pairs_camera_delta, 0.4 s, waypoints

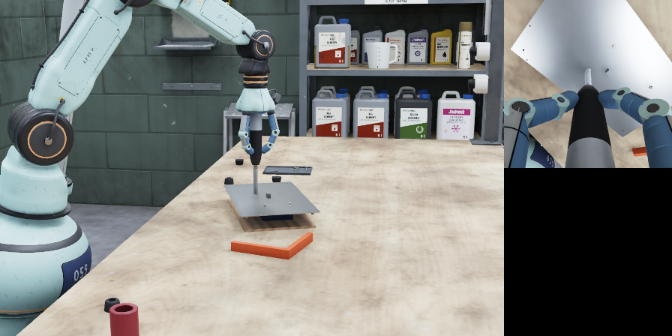R 9 -50 1764, 0 98 19, 41 17 -90, 24, tips 0 -19 146, 18 10 146, -18 9 146. Base. Camera 1244, -1 -98 -21

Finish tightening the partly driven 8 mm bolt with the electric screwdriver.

position x=+1 y=-19 z=-10 grip=-15 thumb thumb_x=-2 thumb_y=+26 thumb_z=-15 index index_x=-35 index_y=-15 index_z=-25 middle middle_x=+35 middle_y=-21 middle_z=-29 | base forward=+0 left=+0 turn_left=+0.0
